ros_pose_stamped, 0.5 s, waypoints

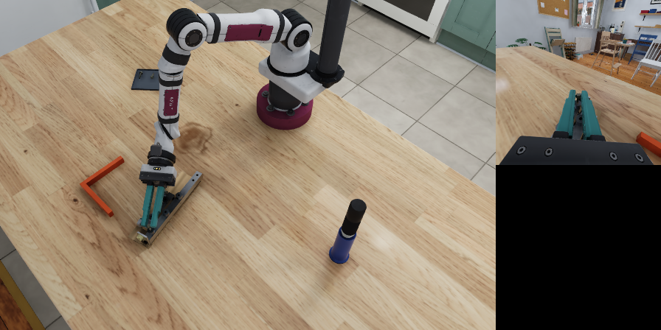R 544 70 63, 74 62 -27, 64 -77 0, 11. Camera 710 585 940, -41 -43 -80, -72 69 0
pose: {position: {x: 0.5438, y: 0.0697, z: 0.0627}, orientation: {x: -0.750, y: -0.269, z: -0.568, w: 0.207}}
gripper: {position: 0.0108}

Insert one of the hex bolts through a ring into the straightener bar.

pose: {position: {x: 0.5426, y: 0.0697, z: 0.0532}, orientation: {x: -0.750, y: -0.269, z: -0.568, w: 0.206}}
gripper: {position: 0.0065}
